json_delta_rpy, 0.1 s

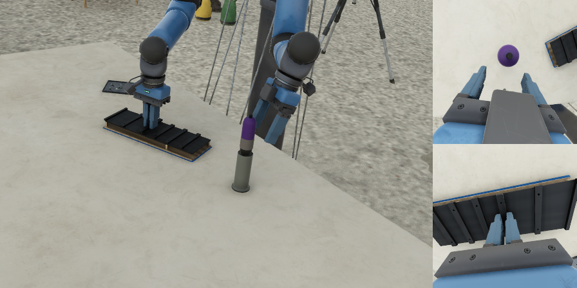R 491 125 41, 1 0 -100, 38 -92 1, 10. L 392 485 160, 32 -9 -94, -26 -97 0, 75. Base. Camera 1222 1280 735, -57 -67 -48, -79 61 9

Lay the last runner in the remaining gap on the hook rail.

{"right": {"grip": 0.00}}
